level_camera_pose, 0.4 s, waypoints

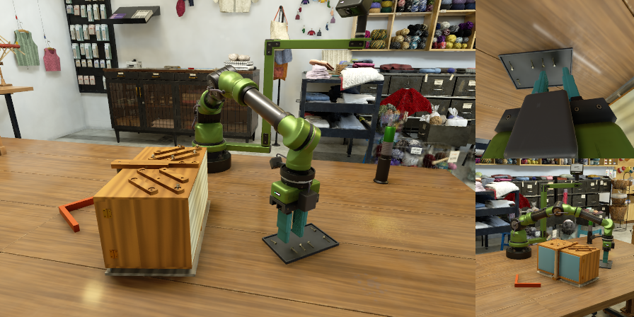R 119 358 542, -2 100 3, -85 0 -53, 31. Camera 400, 0 33 95, 100 -1 0
R530589385498600503415500447031

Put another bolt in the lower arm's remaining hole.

R530593385498600503415500447009
